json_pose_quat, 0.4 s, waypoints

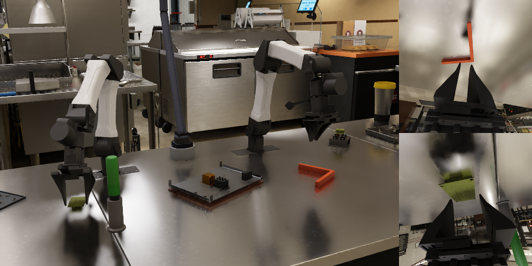R 304 -455 780, 57 -17 -80, 30 96 0, 58. L 372 340 889, 18 2 -98, -13 99 -1, 21. Camera 1538 -589 1307, -89 38 -26, 40 92 -2
{"right": {"position": [0.304, -0.455, 0.780], "rotation": [0.313, 0.143, 0.938, -0.045], "gripper": 0.058}, "left": {"position": [0.372, 0.340, 0.889], "rotation": [0.090, -0.066, 0.994, 0.003], "gripper": 0.021}}

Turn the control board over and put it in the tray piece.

{"right": {"position": [0.304, -0.455, 0.776], "rotation": [0.307, 0.144, 0.940, -0.043]}, "left": {"rotation": [0.091, -0.065, 0.994, 0.003]}}
